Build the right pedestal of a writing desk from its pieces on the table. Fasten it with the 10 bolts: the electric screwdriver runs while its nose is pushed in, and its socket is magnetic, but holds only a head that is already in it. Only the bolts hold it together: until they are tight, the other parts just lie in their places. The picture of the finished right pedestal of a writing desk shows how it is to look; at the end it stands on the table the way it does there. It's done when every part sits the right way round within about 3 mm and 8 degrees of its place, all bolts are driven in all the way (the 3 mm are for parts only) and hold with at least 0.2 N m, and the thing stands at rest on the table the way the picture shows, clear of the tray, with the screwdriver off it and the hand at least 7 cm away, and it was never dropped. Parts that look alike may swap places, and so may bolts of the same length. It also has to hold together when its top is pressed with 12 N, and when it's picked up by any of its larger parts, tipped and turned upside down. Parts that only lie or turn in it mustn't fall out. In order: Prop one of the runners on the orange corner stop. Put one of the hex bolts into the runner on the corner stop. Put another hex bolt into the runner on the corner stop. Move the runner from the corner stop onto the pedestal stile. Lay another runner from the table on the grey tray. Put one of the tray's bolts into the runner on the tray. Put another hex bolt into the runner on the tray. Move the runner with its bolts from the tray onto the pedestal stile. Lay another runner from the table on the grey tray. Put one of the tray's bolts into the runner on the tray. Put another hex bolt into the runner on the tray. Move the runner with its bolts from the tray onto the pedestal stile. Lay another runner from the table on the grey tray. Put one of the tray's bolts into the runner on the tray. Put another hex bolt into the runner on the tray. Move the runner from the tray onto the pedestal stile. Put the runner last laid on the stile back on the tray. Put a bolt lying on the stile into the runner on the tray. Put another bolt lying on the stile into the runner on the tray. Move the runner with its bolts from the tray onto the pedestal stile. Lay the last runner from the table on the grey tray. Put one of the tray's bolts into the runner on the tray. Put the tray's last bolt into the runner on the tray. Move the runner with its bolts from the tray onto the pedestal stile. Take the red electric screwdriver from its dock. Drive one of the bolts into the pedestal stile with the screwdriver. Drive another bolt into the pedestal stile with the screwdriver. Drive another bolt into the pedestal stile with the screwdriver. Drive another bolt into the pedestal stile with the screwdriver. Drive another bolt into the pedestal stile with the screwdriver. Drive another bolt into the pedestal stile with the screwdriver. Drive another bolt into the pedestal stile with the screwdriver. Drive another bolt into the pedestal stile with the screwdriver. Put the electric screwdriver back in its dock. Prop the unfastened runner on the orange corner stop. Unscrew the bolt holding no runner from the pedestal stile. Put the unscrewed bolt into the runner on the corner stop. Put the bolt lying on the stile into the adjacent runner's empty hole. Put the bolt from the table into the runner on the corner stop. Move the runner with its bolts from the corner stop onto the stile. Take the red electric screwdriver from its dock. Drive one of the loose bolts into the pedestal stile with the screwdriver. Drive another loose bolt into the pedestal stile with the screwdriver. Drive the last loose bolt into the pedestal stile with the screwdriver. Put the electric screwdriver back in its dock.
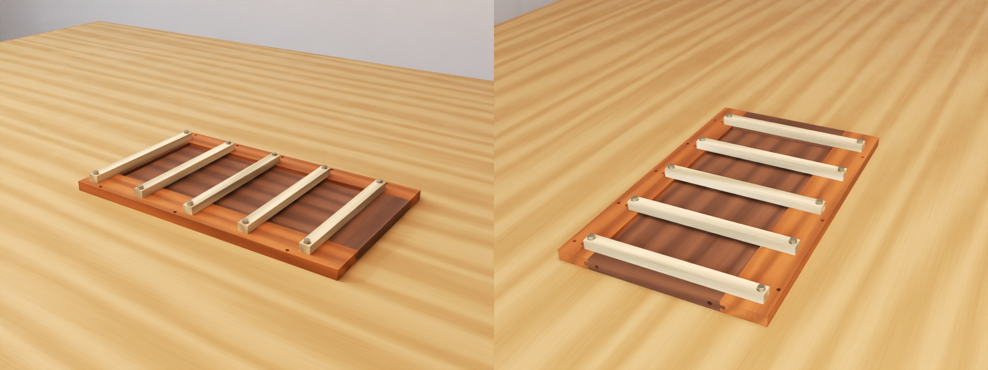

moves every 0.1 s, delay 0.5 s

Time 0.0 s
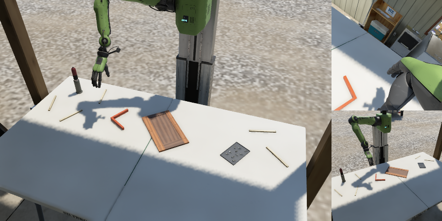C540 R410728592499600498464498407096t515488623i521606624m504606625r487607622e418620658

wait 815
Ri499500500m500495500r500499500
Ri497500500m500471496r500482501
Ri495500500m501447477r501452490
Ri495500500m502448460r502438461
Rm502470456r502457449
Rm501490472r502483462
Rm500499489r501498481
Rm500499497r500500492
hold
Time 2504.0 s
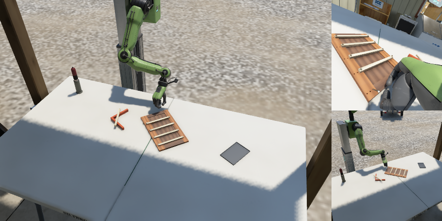C540 R495787601511598484436494423004t517533606i518561608m506543575r490540566e438724656

hold
R500500500
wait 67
Rt501504499i501496499m500500498r500500499
Rt501508497i501492497m500500497r500500497
Rt501512494i502489494m500500497
Rt499498501i499502501m500500499r501500500
Rm500500502r500500502
hold
hold
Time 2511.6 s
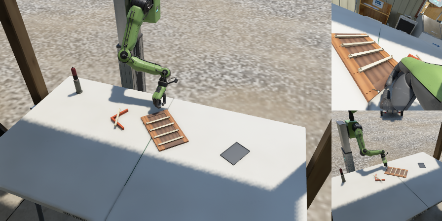C540 R495788601511598484436494423001t518535605i519559607m507543574r490540566e438724656

hold
hold
hold
R500501499500503500500
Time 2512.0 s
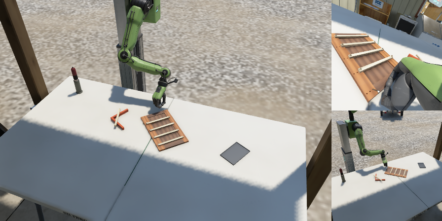C540 R495788601511598484436494423000t517536605i518558607m507543573r490540565e438724656

R501502498501507500500
R502502498501510501500
R503502499501511501500
R505505497502509500500
R508509494502505499500
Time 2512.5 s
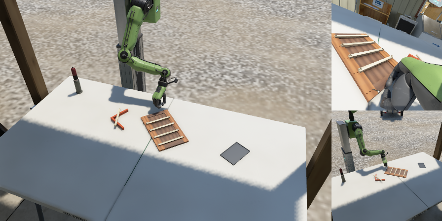C540 R494788601511598484436494424002t517535606i518559607m507543574r490540566e438724656

R507511494502502499500
R504510497502501499500
R502507499
hold
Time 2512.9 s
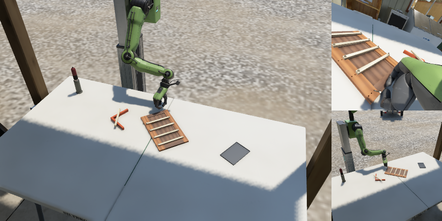C540 R496789599508598485425496434002t517535606i518559607m507543574r490540566e445727656

hold
hold
hold
hold
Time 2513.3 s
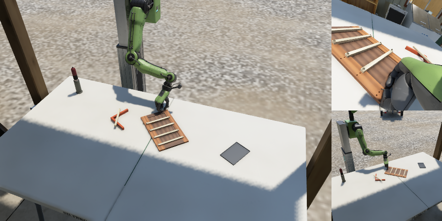C540 R498794598509599487423498436002t517535606i518559607m507543574r490540566e450728657

R500500500
hold
R500501500
R501501500
R501501500
R500501500500500500500
hold
R499501500
R500502500
